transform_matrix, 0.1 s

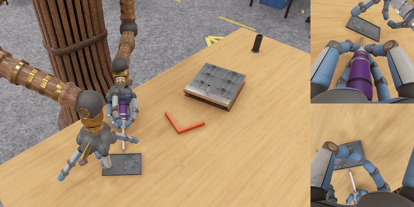R 711 -403 818, -1 0 -100, -98 17 1, 13, tips 0 -16 163, 146 0 158, 0 16 162, -146 0 158. L 613 -230 810, 71 -56 -42, 7 -53 84, 20, tips 0 21 177, 23 0 177, 1 -19 177, -17 0 178. Base. Camera 1260 -660 1630, -53 51 -68, 69 72 0
right matrix: -0.172 -0.985 -0.007 0.711 -0.985 0.172 -0.004 -0.403 0.005 0.006 -1.000 0.818; gripper: 0.013; thumb: 0.000 -0.016 0.163; index: 0.146 0.000 0.158; middle: 0.000 0.016 0.162; ring: -0.146 0.000 0.158
left matrix: 0.698 0.073 0.712 0.613 0.631 -0.533 -0.564 -0.230 0.339 0.843 -0.418 0.810; gripper: 0.020; thumb: 0.000 0.021 0.177; index: 0.023 0.000 0.177; middle: 0.001 -0.019 0.177; ring: -0.017 0.000 0.178
base: 0.000 0.000 0.000

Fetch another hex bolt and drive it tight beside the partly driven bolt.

right matrix: -0.172 -0.985 -0.007 0.711 -0.985 0.172 -0.004 -0.403 0.006 0.006 -1.000 0.818; gripper: 0.012
left matrix: 0.699 0.076 0.711 0.615 0.629 -0.539 -0.561 -0.232 0.341 0.839 -0.424 0.810; gripper: 0.005; thumb: 0.003 0.003 0.166; index: -0.011 0.002 0.154; middle: 0.005 0.004 0.162; ring: 0.001 -0.001 0.167
